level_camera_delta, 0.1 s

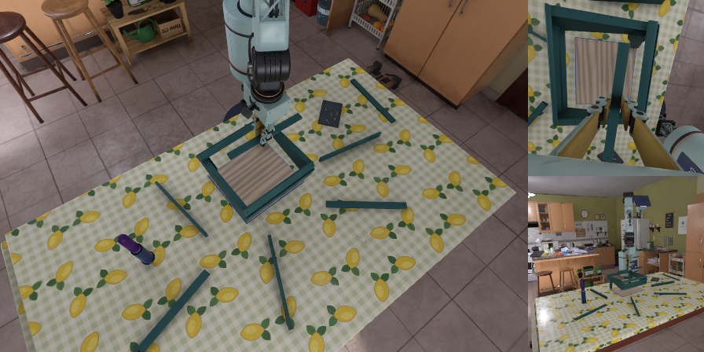R -5 813 632, -6 99 14, -57 -15 81, 25. Base. Camera 1050, 0 87 50, 100 0 0

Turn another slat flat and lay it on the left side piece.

R449503497501495503475 B500500500
